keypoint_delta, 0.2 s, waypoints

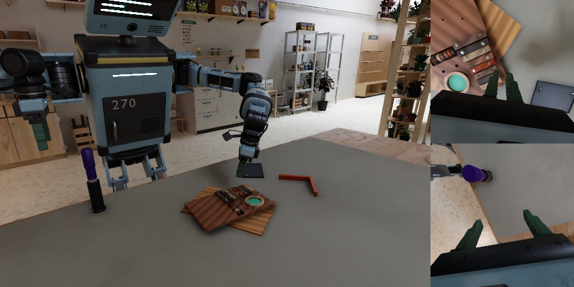R -485 190 644, 0 100 0, 49 0 -87, 85. L 79 391 826, -26 97 4, 12 -1 99, 16. Base. Camera 472, -1 31 95, 100 3 0

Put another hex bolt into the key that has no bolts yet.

R500500500 L483490530551507495551507494 B500500500
